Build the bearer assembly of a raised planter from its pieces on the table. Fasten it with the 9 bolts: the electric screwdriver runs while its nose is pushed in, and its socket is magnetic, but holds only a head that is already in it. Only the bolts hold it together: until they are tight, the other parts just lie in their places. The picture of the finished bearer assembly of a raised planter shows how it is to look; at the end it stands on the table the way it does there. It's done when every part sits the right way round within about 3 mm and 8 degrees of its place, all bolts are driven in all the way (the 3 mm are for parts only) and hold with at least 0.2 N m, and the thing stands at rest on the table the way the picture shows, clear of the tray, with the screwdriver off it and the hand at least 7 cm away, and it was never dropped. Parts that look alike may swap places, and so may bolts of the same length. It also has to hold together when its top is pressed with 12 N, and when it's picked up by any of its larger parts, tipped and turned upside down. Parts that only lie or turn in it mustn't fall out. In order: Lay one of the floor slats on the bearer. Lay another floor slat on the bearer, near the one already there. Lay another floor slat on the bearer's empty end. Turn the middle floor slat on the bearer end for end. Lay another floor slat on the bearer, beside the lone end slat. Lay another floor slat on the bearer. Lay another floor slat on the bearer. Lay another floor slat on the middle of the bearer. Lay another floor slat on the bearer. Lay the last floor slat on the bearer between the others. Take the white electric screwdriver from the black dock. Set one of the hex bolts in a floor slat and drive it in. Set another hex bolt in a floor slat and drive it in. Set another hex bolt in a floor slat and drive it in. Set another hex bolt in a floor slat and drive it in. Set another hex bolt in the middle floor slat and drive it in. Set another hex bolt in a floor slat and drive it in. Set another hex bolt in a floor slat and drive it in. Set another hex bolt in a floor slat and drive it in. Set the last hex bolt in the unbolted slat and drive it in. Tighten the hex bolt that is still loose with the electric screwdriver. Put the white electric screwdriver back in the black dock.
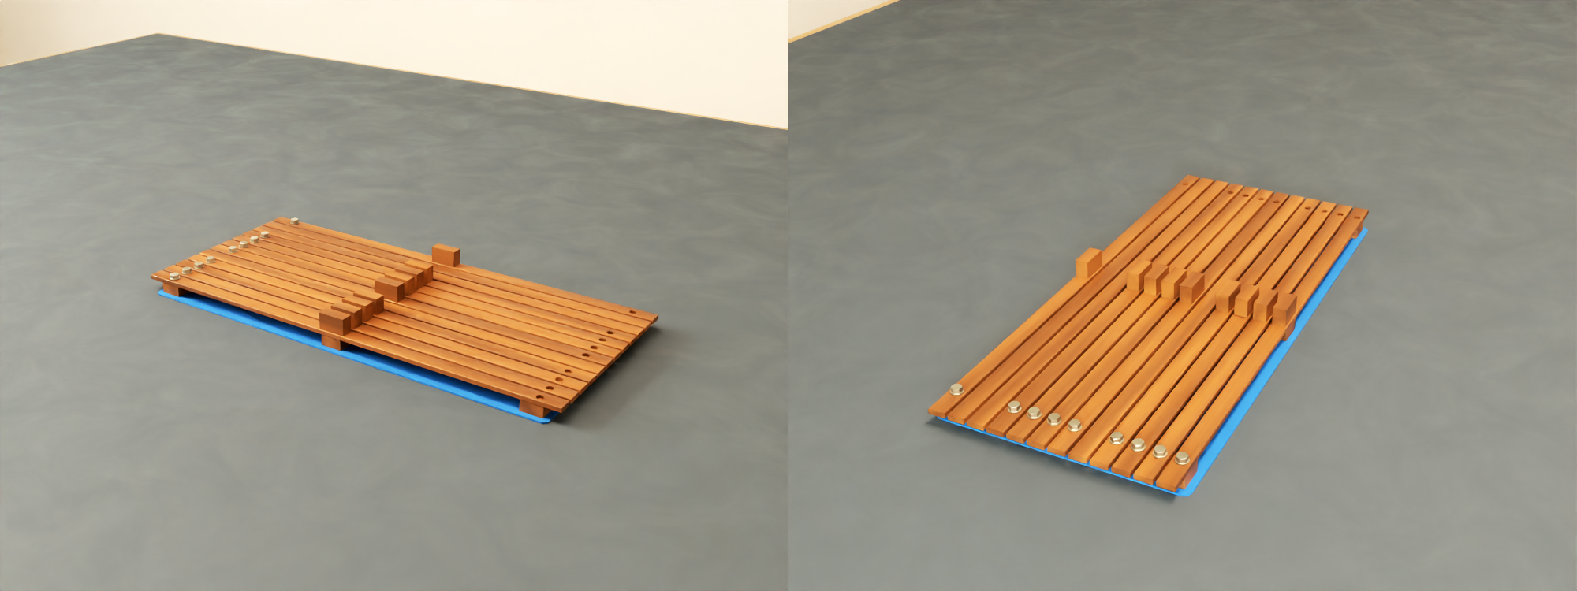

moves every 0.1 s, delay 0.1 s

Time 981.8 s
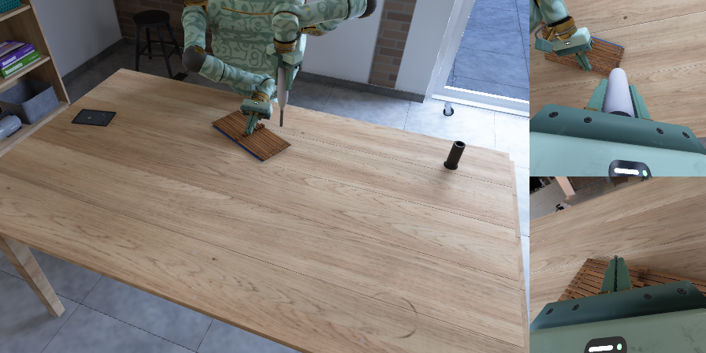C542 R488721550477536410404504526002e439666587 L515669545500600501572501431036e577614582

R532498491494481501500e500506501
R532498492494481501500e500507501
R533497493494481502500e500504501
R533498493494481502500e501503501
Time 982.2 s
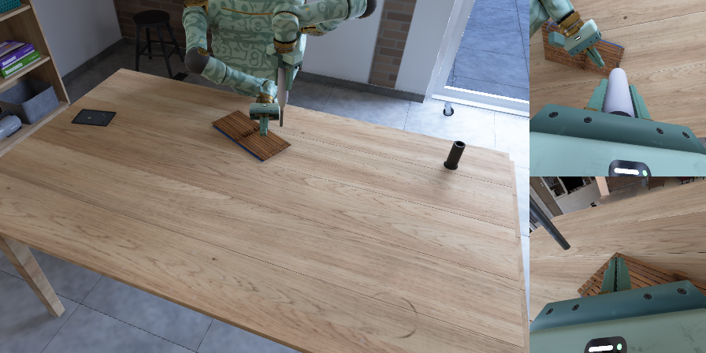C542 R504720546504526404400502496002e440669588 L515669545500600501572501431036e577615582

R530498494495483501500e500502500
R524499496496486501500e499502500
R515499498497490501500
R506499499e498500500
